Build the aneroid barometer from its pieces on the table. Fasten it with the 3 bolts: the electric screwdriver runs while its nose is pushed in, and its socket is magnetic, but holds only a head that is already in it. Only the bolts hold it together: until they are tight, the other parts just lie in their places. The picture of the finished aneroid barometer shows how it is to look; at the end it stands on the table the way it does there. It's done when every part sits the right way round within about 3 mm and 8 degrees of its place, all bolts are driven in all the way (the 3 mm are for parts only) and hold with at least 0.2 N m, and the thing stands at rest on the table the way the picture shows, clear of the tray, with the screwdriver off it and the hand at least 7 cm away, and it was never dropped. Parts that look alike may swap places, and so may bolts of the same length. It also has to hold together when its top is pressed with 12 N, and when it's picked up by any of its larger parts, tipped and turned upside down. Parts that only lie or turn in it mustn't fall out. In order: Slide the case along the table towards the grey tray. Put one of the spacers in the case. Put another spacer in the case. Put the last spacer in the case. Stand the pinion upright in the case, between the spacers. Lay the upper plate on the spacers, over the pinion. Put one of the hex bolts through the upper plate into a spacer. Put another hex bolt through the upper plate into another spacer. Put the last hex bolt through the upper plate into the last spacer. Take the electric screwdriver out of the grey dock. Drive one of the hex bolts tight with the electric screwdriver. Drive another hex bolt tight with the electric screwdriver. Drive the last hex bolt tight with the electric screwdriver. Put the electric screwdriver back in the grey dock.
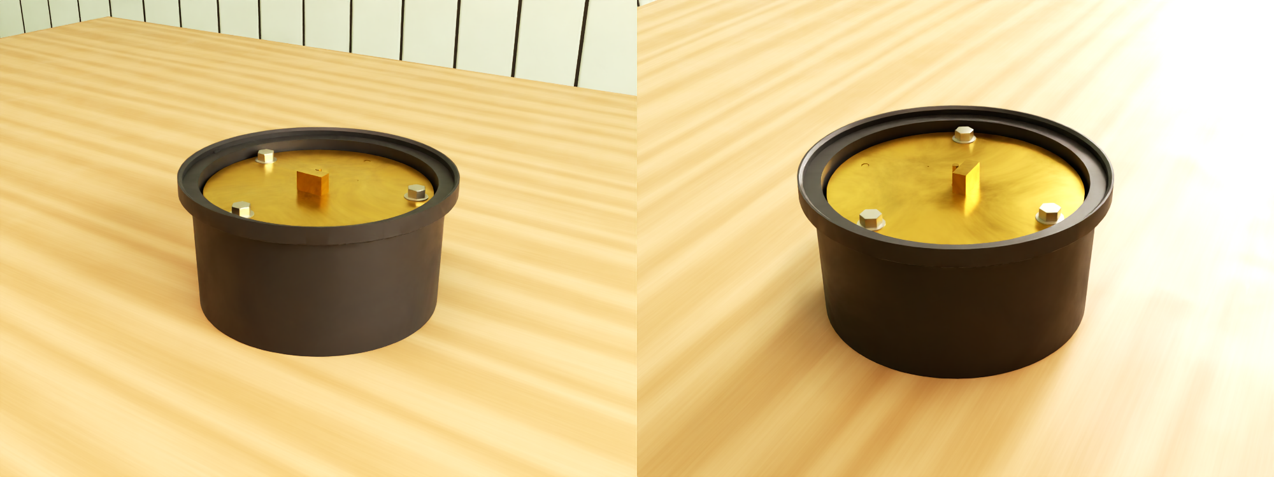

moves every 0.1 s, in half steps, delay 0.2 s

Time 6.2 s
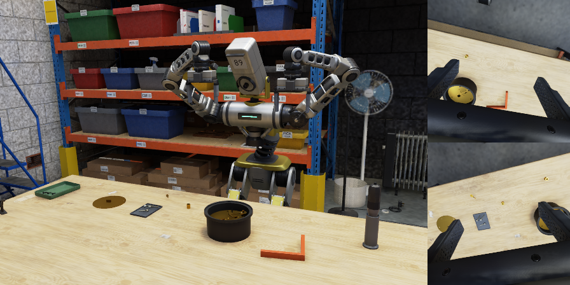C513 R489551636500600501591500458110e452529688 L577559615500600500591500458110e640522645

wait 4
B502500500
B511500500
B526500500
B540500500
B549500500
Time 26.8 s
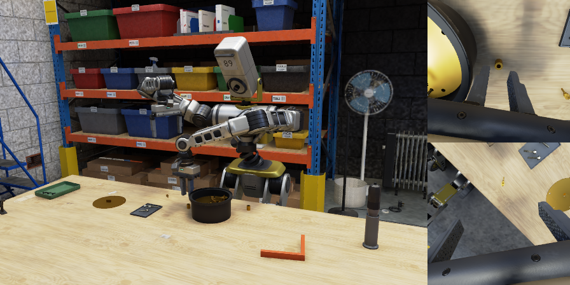C513 R449586639502600500414502450110e419541704 L471641604501600500421500561027e539565595

R497504503501508502500
hold
hold
hold
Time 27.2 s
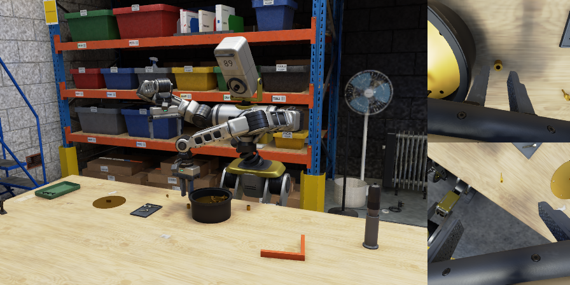C513 R447587640501600500409501458110e418543705 L471641604501600500421500561027e539565595

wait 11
L500502500
L501506502
L499514502
L498524501499500502500
L498532501
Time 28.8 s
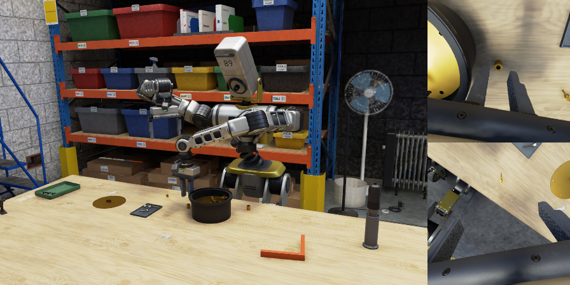C513 R447587640501600501409501458110e418543705 L471642604501600500421500561027e539566595

L500536500
L498530501
L500518500
L501508502
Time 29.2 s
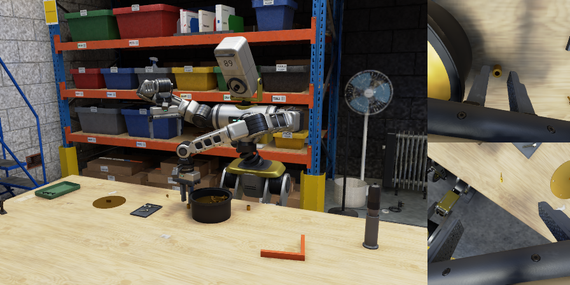C513 R447587640501600501409501458110e418543705 L471649604500600500421500561027e538570595

hold
hold
L500500500500500500473
hold
